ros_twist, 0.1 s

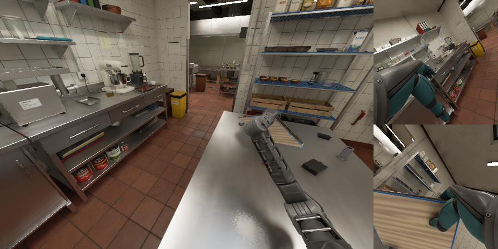R 317 -831 1051, -17 -76 -62, -2 -63 78, 19, tips 15 26 123, 21 60 126, 5 59 126, -13 59 123. L 569 241 1107, 47 -17 -87, -80 32 -50, 96, tips 15 12 123, 22 -106 124, 4 -106 125, -12 -107 122. Base. Head -46 30. Camera 223 -64 1384, 60 -62 -51, -71 -70 0

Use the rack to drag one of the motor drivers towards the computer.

right_twist: {linear: {x: -0.018, y: -0.037, z: 0.038}, angular: {x: -0.04, y: 0.12, z: 0.11}}
right_gripper: {position: 0.004}
right_thumb: {thumb_x: 0.000, thumb_y: 0.000, thumb_z: 0.000}
right_index: {index_x: 0.000, index_y: 0.000, index_z: 0.000}
right_middle: {middle_x: 0.000, middle_y: 0.000, middle_z: 0.000}
right_ring: {ring_x: 0.000, ring_y: 0.000, ring_z: 0.000}
left_twist: {linear: {x: 0.000, y: 0.000, z: 0.000}, angular: {x: 0.00, y: 0.00, z: 0.00}}
left_gripper: {position: 0.096}
left_thumb: {thumb_x: 0.000, thumb_y: 0.000, thumb_z: 0.000}
left_index: {index_x: 0.000, index_y: 0.000, index_z: 0.000}
left_middle: {middle_x: 0.000, middle_y: 0.000, middle_z: 0.000}
left_ring: {ring_x: 0.000, ring_y: 0.000, ring_z: 0.000}
cmd_vel: {linear: {x: 0.000, y: 0.000}, angular: {z: 0.00}}
head: {pan: 0.00, tilt: 0.00}
